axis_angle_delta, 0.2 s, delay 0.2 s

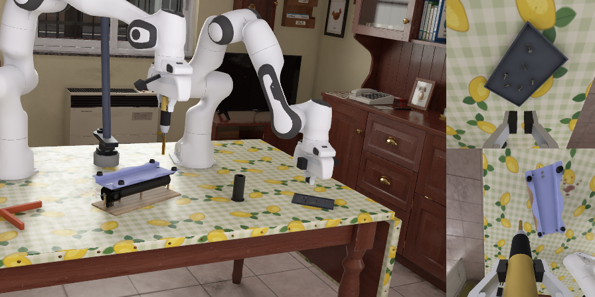R 511 39 347, 0 0 -100, -98 -17 0, 31. L 554 582 86, -1 0 -100, 100 -4 -1, 8. Camera 2086 -572 699, -85 44 -27, 44 89 9

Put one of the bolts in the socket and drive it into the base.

right position: 0.0 0.0 0.1; rotation: 0.57 -0.60 -0.56 0.2; gripper: 0.0
left position: -1.7 -0.1 -1.3; rotation: -0.03 0.02 -1.00 26.2; gripper: 0.9
